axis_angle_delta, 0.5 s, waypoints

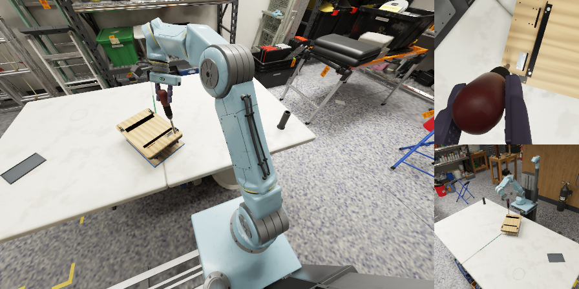R 542 201 303, -38 28 -88, 57 82 1, 34. Base. Camera 11 159 626, 59 -21 -78, -34 -94 0

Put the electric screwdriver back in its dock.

position: 0.0 0.0 0.1; rotation: -0.47 0.88 -0.09 0.1; gripper: 2.5
base: 0.0 0.0 0.0
